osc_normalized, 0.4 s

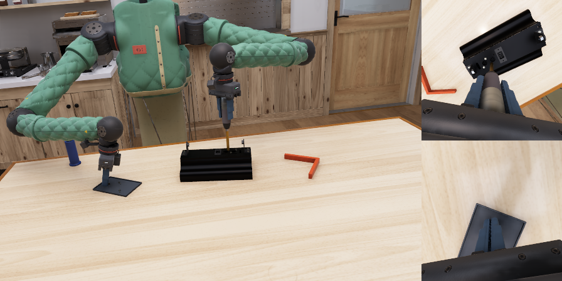R 743 -186 17, 1 -26 -96, -100 -3 0, 2. L 719 274 213, 0 0 -100, -77 -64 0, 31. Base. Camera 1909 113 635, -92 8 -39, 12 99 -8

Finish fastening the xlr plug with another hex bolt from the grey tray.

[0.001, 0.002, 0.097, 0.000, 0.000, 0.000, 1.00, 0.002, 0.004, 0.086, 0.000, 0.000, 0.000, 0.62, 0.000, 0.000, 0.000]
